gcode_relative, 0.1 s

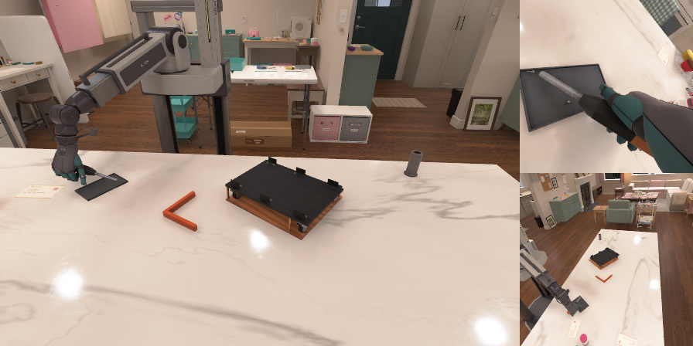R 581 -195 20, -36 -8 -93, 93 -1 -36, 0, tips 65 96 79, 21 41 86, 5 33 78, -11 31 73, -28 39 72. Base. Camera 1411 545 573, -85 -8 -52, -9 100 -1

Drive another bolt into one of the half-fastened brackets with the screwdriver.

G91 G1 X10.9 Y-1.1 Z1.5 A-0.2 B0.1 C4.2 S0.0
